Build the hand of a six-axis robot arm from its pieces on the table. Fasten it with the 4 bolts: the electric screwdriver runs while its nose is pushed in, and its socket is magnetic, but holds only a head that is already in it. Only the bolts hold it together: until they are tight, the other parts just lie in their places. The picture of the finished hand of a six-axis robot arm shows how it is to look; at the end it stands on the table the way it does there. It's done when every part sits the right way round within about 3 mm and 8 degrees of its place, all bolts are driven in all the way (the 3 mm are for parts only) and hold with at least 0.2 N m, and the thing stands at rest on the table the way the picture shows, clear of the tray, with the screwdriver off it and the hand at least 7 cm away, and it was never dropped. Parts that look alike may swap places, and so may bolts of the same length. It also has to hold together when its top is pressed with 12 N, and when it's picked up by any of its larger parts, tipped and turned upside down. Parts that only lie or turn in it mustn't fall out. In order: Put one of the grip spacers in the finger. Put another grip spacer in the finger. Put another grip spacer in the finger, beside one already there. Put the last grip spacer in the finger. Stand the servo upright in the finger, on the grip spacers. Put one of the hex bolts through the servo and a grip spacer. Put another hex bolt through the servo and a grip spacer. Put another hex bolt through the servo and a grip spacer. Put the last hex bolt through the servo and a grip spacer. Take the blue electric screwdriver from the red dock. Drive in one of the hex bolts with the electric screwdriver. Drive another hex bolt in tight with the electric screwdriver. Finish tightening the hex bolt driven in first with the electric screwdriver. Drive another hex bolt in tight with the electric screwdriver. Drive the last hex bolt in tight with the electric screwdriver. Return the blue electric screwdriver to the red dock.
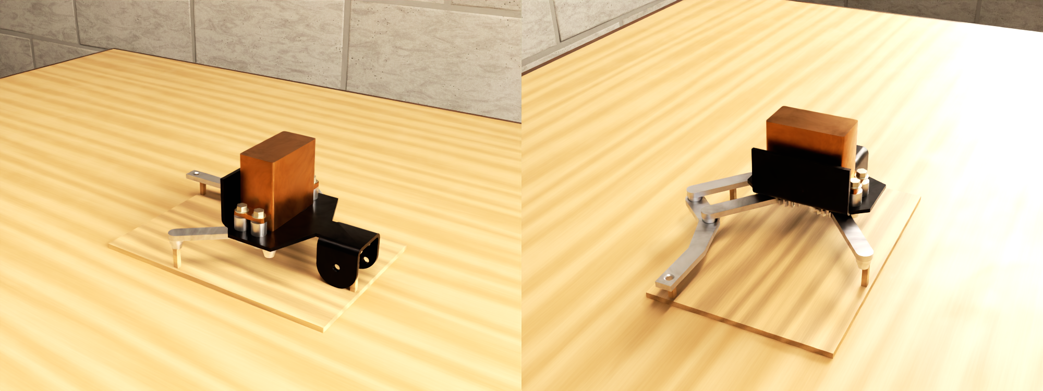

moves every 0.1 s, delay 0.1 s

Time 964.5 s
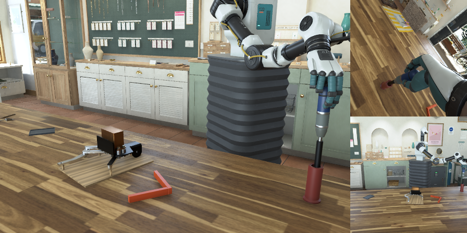C515 R602544451499600497494497400022t515528624i523562625m506567625r490543555l478542550e583522549

hold
hold
hold
hold
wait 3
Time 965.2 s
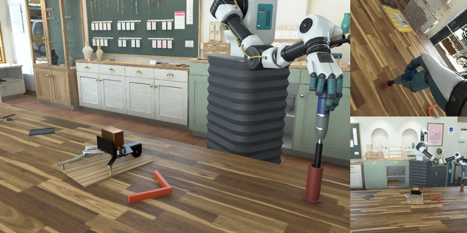C515 R602545451499600497494497400022t515527624i523562625m506567625r490543555l478542550e583522549

hold
R500499502
R500506502
R499515502
R499521501
R500522501
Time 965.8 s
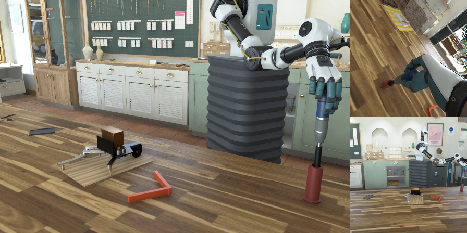C515 R602550451498600497494497400022t515527624i523562625m506567625r490543555l478542550e582524551

R501521502
R501521504
R500518503
R499514502
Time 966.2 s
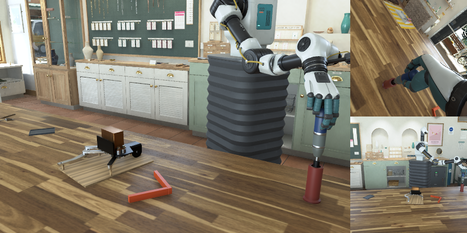C515 R602560451499600497494497400022t515527624i523562625m506567625r490543555l478542550e581527553

R499507502
hold
hold
hold
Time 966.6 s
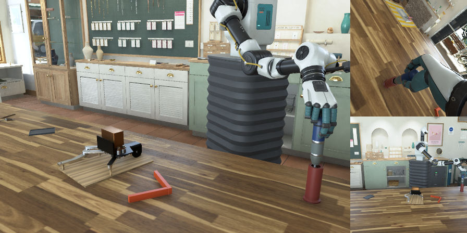C515 R601564451499600497494497400022t515527624i523562625m506567625r490543555l478542550e581527553

hold
hold
hold
hold
hold
hold
hold
R500497501
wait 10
R501498502
R501500501
R502502501
